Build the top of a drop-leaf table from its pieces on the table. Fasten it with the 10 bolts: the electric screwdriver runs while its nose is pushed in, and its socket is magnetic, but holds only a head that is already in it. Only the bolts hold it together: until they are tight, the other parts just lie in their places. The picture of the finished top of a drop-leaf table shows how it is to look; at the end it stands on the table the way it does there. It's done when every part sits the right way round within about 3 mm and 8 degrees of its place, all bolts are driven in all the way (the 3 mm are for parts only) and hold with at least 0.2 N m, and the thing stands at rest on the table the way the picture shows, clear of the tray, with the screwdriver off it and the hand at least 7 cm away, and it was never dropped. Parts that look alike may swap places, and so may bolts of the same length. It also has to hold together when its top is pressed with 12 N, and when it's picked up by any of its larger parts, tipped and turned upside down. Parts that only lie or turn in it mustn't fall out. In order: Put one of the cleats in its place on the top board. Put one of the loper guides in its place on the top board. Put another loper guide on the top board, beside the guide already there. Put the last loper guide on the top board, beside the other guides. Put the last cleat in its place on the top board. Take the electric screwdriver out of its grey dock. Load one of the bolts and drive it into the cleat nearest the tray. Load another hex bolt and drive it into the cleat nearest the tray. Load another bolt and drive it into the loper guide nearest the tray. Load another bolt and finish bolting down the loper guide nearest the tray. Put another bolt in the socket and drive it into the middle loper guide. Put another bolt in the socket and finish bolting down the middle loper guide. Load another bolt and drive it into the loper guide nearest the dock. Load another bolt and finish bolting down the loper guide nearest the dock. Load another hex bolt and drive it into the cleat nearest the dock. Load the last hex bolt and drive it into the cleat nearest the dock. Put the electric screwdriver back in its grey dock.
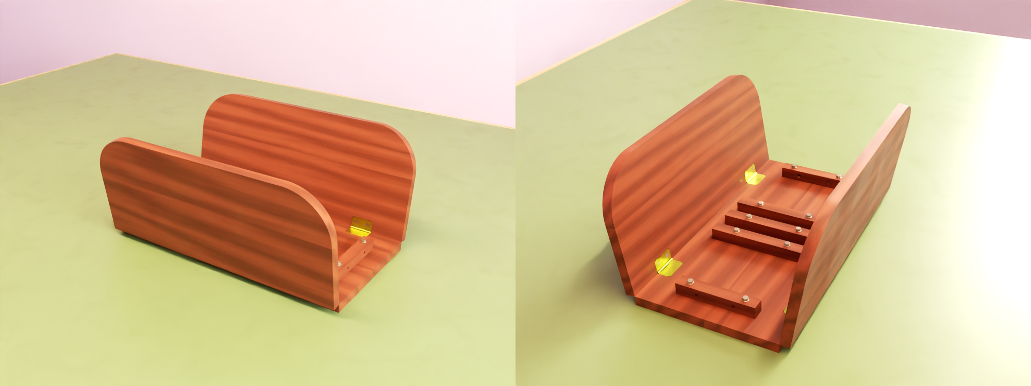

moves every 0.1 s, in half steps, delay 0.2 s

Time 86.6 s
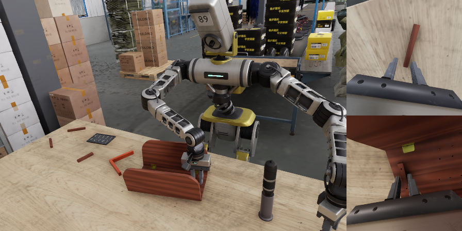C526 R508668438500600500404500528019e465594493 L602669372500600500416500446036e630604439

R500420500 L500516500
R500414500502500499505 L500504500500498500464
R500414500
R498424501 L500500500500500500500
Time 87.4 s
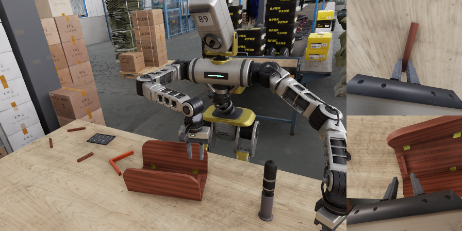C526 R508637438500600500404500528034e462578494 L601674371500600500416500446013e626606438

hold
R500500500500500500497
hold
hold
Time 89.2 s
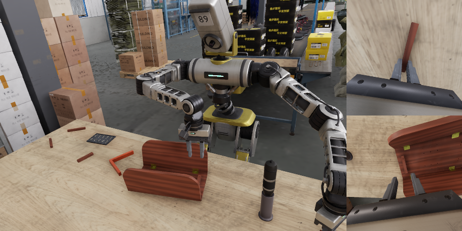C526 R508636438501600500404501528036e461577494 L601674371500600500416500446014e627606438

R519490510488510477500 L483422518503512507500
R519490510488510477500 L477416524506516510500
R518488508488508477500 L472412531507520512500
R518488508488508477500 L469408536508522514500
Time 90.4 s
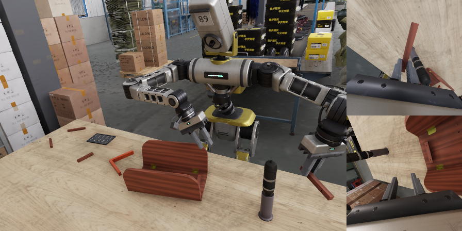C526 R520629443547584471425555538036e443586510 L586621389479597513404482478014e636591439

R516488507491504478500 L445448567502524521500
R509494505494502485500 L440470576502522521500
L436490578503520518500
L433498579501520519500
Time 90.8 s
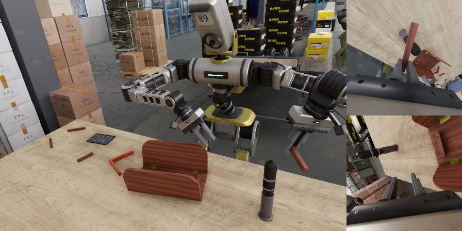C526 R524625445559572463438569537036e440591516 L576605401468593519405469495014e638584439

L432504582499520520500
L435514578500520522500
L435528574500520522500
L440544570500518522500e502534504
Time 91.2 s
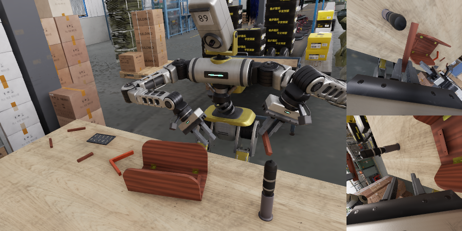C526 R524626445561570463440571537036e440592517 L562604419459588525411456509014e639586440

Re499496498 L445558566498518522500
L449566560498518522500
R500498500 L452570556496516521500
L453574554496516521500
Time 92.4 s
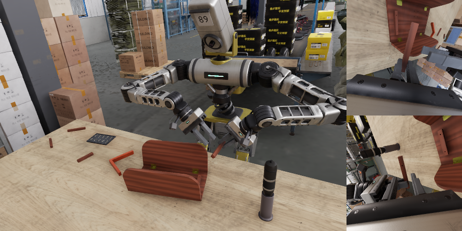C526 R524626445561570463440571537036e439592516 L535633451440571537440429537014e639602443

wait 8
R507508497
R518518491
R524526486
R524526486
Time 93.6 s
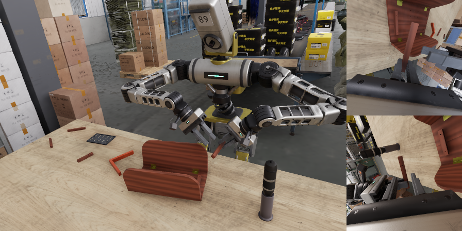C526 R524626445561570463440571536036e440592516 L535633450440571537440429537014e639602443

R519524488
R517520489
R512512493
hold
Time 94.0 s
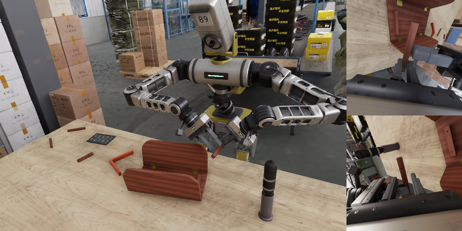C526 R529632442561571463440571537036e443595512 L535633450440571537440429537014e639602443

hold
R500500500500502500464
hold
R500500500
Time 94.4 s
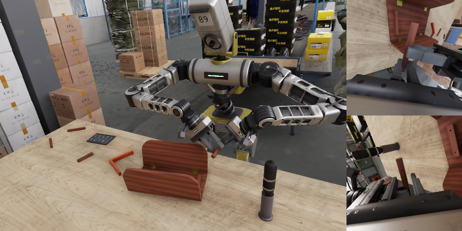C526 R531633441561570463440571537036e445596511 L535633450440571537440429537014e639602443

hold
hold
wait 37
L500500500500500500523
hold
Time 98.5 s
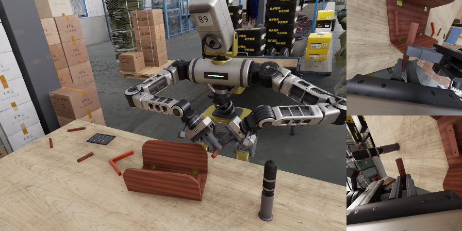C526 R531633441560571463440571537012e445596511 L535633450440571537440429537014e639602443

hold
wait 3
L506494498
L517480489
L533466480499500498500
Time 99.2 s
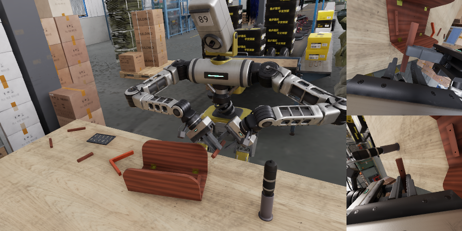C526 R531633441560570463440571537012e445596511 L535633450440571537440429537037e639602443

L545458473496500495500
R489500500502498506500 L560464467493500488500
R468500502505496513500 L576480463486502476500
R443500504507494523500 L584494462480502467500
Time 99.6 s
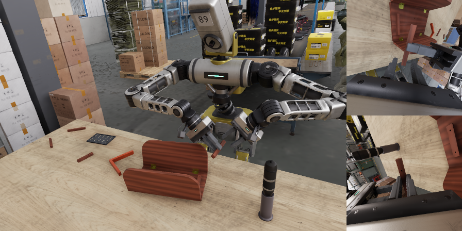C526 R531633441560570463440571537012e445596511 L542627446441572536438431538037e643597445

R421500508511490532500 L588500462476500462500
R409500511516488539500 L590502461475500460500
R402500509517488541500 L591502459477500460500
R400498508518488538500 L593502458477500460500
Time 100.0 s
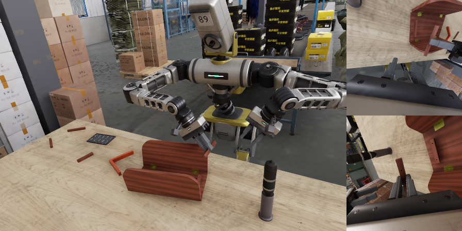C526 R517633443547584471425555537012e442588512 L562624437462590523424456547037e650589449

R401496510518488538500 L591500459476500462500
R403496511518486538500 L581500465478500466500
R405496510519486537500 L562500473484500472500
R415496509518488534500 L540500482491500482500
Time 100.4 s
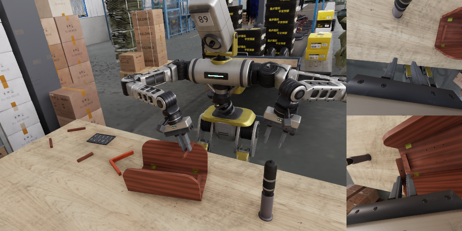C526 R498633445526595484411530535012e442581512 L579624429486599508416483551037e652586451

R434496507514492524500 L518500491494500491500
R458498504509494516500
R483500500
R496500500502500504500
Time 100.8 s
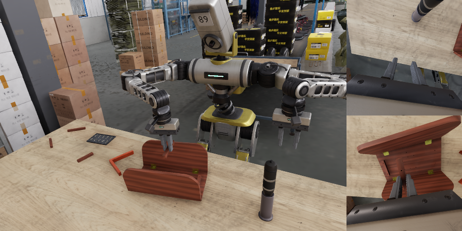C526 R480632447504600498404504529012e443576511 L589624425500600500415500552037e654584453

R500500500
hold
hold
hold
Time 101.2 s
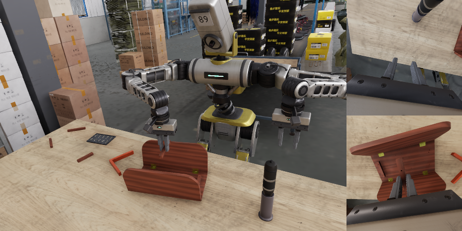C526 R478632447500600500404500528012e443575510 L589624425500600500415500552037e654584453

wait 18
R500514500
R501538502
R499562503
R499576503
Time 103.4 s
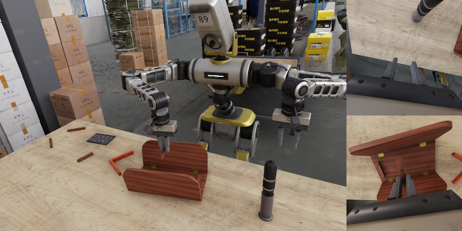C526 R478634447500600500404500528012e443576510 L589624425500600500415500552037e654585453

R499582503e502532499
R501584502 Le500502500
R501580502e505538496 L500502500
R500576500 Le499508498
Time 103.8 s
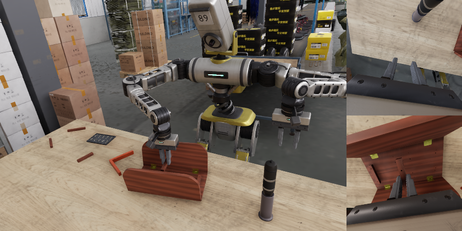C526 R477651447500600500404500528012e443583510 L589624425500600500415500552037e654583453

R499558498
R501550502
R500532500
hold
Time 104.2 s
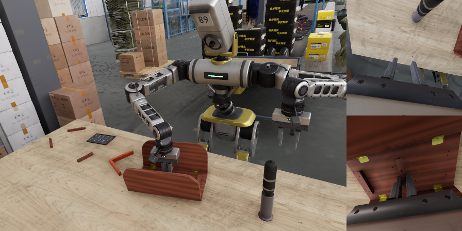C526 R478667447500600500404500528012e445592508 L589624425500600500415500552037e654585453

hold
hold
hold
hold
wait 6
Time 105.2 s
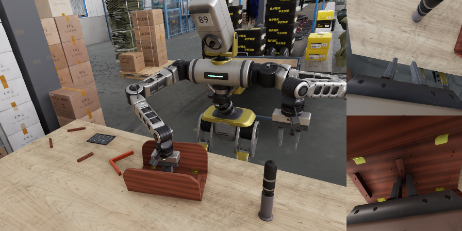C526 R478669447500600500404500528012e446592508 L589624425500600500415500552037e654585453

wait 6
R499506498
R499512498
R500512500
hold
hold
hold
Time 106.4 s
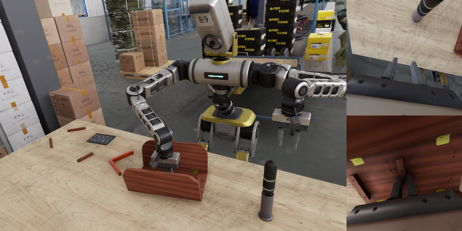C526 R477671447500600500404500528012e446593508 L589624425500600500415500552037e654585453

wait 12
R499506498
R499512498
hold
hold
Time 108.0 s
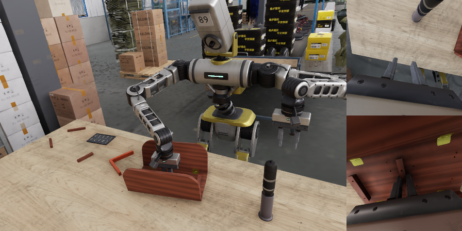C526 R477671447500600500404500528012e446594508 L589624425500600500415500552037e654585453

hold
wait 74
R500504500500500500515 L491496504
R501502497500500500507 L474490511
R501500497 L454482521
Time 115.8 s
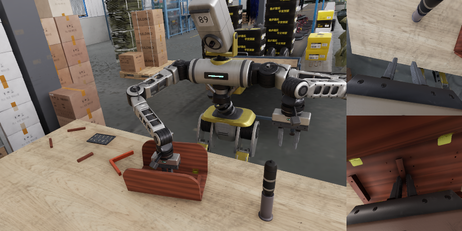C526 R477672447500600500404500528012e446594508 L589624425500600500415500552037e654585453

R500498500 L437474530
L427470534e434508445
L425470534e431486448
R500490500 L425470534e431470452
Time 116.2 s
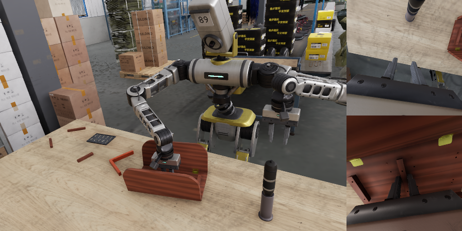C526 R478672447500600500404500528019e446594508 L580620430500600500415500552037e646588445

R500476500 L424472537e431460459
R500456500500500500505e491480506 L426472536e432454465
R500436500 L428472536e432448471
R501422502502500499506 L438476529e440454481
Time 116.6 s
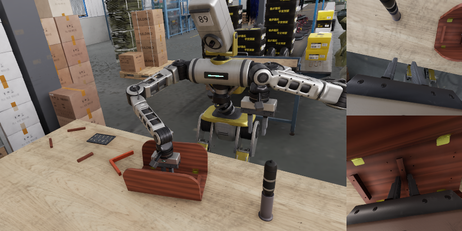C526 R477669447500600500404500528019e446592508 L563614437501600499415501552037e631583435

R501406497 L453480523e455458490
R502406504500500500505 L471488514
R500402506500502500500 L487494505
R500412526502506499500 Le501494502
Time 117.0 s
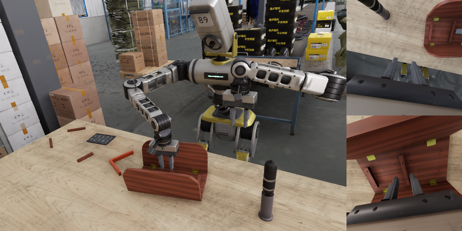C526 R478653447500600500404500528030e444585509 L550608444501600499415501552037e618572430

R499422550500510500500e475456538
R495432569500512500500
R496438575500514500500
R497444579502516499500
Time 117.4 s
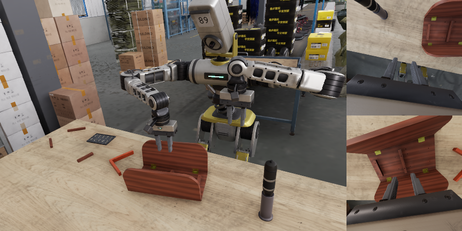C526 R478633453500600499405500532035e440575515 L548608444500600500415500552037e616570430

R497444579502516499500
R497442579502516499500
R499442578502514499500
R500450569502512499500
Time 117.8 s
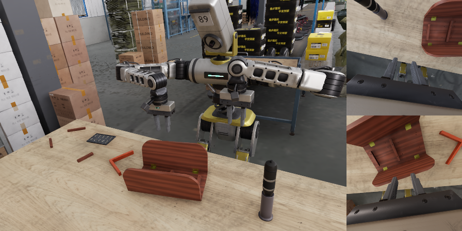C526 R477620470500600499410500543035e433569528 L548608445500600500415500552037e616570430

R499462552502510499500
R499476530502508499500
R499492513
hold
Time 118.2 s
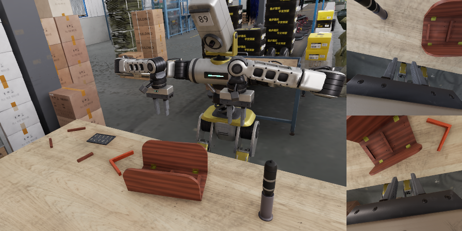C526 R477608484500600499414500551035e430565539 L548608445500600500415500552037e616570430

hold
hold
B500500499
R498500501 L498500501 B499500496
R496500506500502500500 L494500500500502500500 B499500490
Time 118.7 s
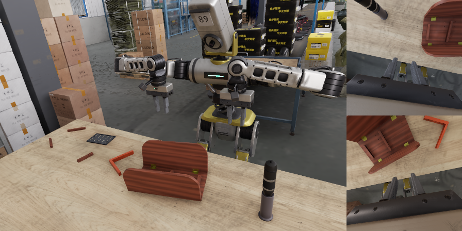C526 R476607486500600500415500552035e430564540 L548608445500600500415500552037e616570430

R494500511500504500500 L487500501500504500500 B498500482
R491500515500506500500 L482500503500506500500 B497500475
R490498517500506500500e497496525 L480500504500506500500 B496500469
R490498519500506500500 L480500504500506500500 B495500464
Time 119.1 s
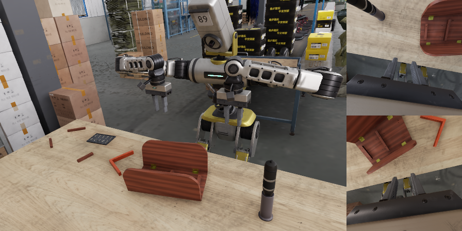C526 R474607490500600500417500556035e430565546 L544608445500600500417500556037e612570428

R492500516500506500500 L482500503500506500500 B494500458
R492500516 L483500505500506500500 B494500452
R494500517500504500500 L483500507500506500500 B493501446
R494500517500506500500 L483500507 B492501441
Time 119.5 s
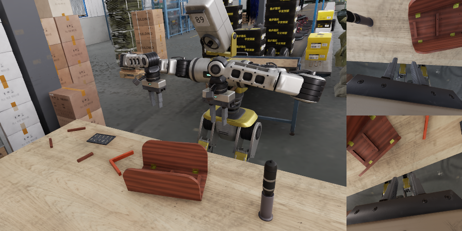C526 R469607505500600500427500568035e433565566 L531608450500600500427500568037e596570424

R495500515500506500500 L485500506500504500500 B492500436
R495500515500504500500 L486500508500504500500 B491500432
R497500514500504500500 L487500505500504500500 B491501429
R501500513 L491500506500504500500 B490501426
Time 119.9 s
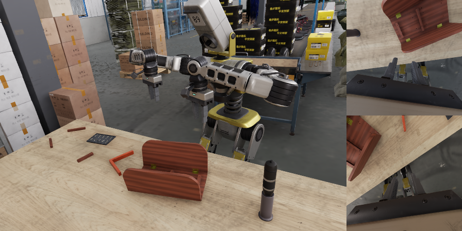C526 R465607527500600500443500582035e442566594 L514608460500600500443500582037e572570422

R499500509500504500500 L493500505500504500500 B490501423
R499500509 L492500507 B490501420
R501500508500502500500 L494500507501502502500 B490501418
R501500508 L496500506501502502500 B489501417
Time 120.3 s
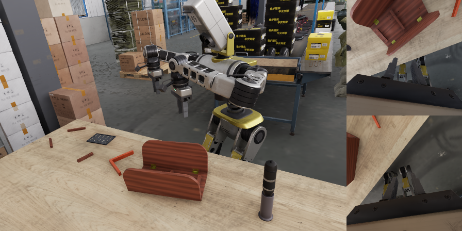C526 R467607554500600499466501594035e461566625 L497608477501600500466500594037e545569426

R502500506500502500500 B489500417
R502500504 L499498503 B489500417
B489501417
B489501418
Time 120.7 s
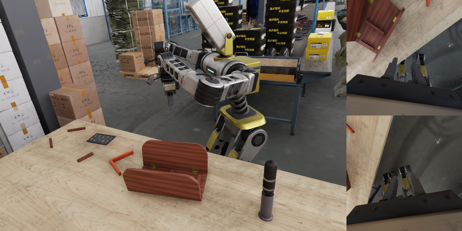C526 R477607581500600499492501600035e489567651 L485608499500600500492500600037e519569437

R500500496 L501500497 B490501419
R498500496 L500500496 B490501422
R496500495502498499500 L501502493 B490501424
R497500493 L503500492500498500500 B491501427
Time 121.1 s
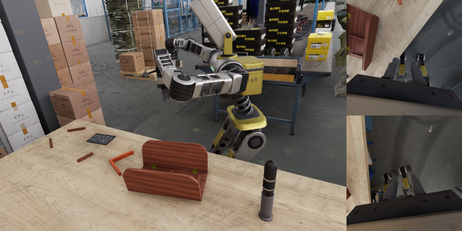C526 R493607603500600499518501598035e522567668 L480608522500600500517500598037e497569453

R495500493500498500500 L501500493 B491501431
R493500494500496500500 L501500491500498500500 B492500435
R493500492500496500500 L502500488500496500500 B492500439
R491500493500496500500 L500500489500496500500 B493500443
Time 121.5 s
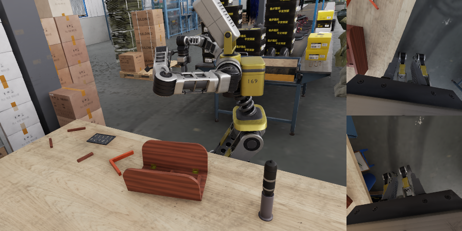C526 R512607619500600500540500592035e559566675 L481608543500600500540500592037e479570474

R488500492500496500500 L499500487500496500500 B493500449
R487500490500496500500 L500500485500496500500 B494500455
R487500488500496500500 L499500481500494500500 B495501461
R485500489500496500500 L496500480500494500500 B496501466
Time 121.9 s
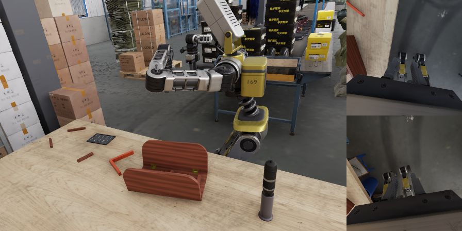C526 R525607627500600500552500585035e579566675 L484608555500600500552500585037e472570487

R485500489500494500500 L497500482500496500500 B497500472
R485500491500494500500 L498500484500496500500 B497500479
R484500492500494500500 L500500483500494500500 B498500486
R483498490500494500500 L498500479500492500500 B499500493
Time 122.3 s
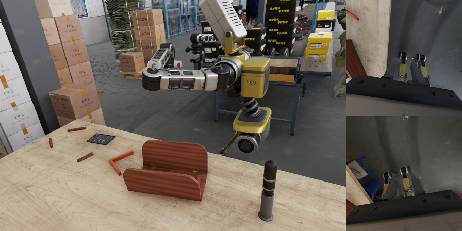C526 R531607628500600500557500582035e586565673 L486608559500600500557500582037e470570491

R483500490500494500500 L496500480500494500500 B502500498
R485500491500496500500 L498500484500496500500 B509500500
R489500494500496500500 L498502490500496500500 B518500500
R491502499e495492498 L496502495 B528500500
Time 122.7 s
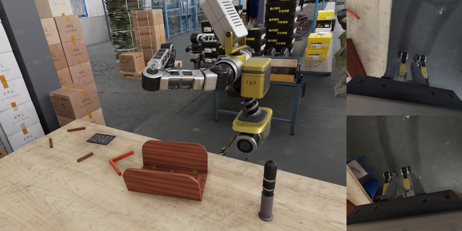C526 R530607627500600500555500583035e585565672 L486608557500600500555500583037e469571490

R496502502 B537500500
B546500500
B552500500
B558500500
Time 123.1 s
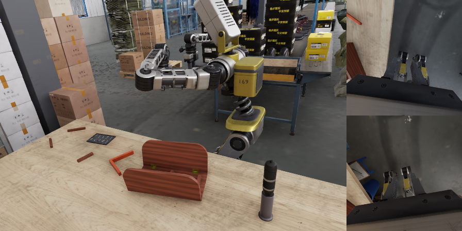C526 R519607632500600500554500584035e574563677 L476607562500600500554500584037e460570493

L500500500 B562500500
B565500500
B567500500
B568500500
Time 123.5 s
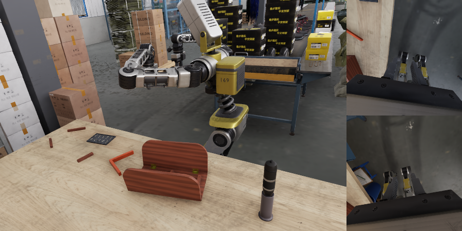C526 R497607645500600500554500584035e553564690 L454608575500600500554500584037e438570507

B567500500
B564500500
B561500500
B556500500
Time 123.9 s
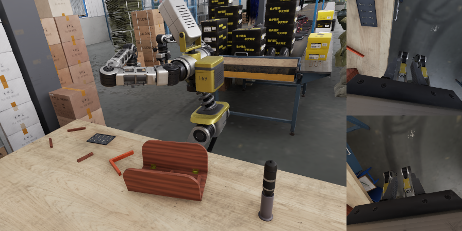C526 R472607661500600500554500584035e527564706 L429608590500600500554500584037e413570522

B549500500
B542500500
B534500500
B525500500
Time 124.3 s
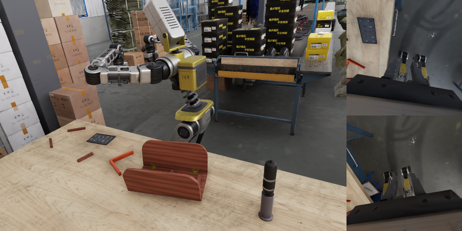C526 R448607675500600500554500584035e502564721 L405608604500600500554500584037e388571537

B515500500
hold
hold
hold
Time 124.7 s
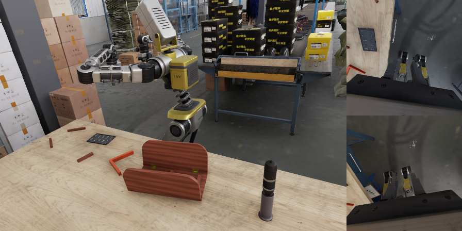C526 R440607680500600500554500584035e496564725 L397608609500600500554500584037e382571541

hold
hold
hold
hold
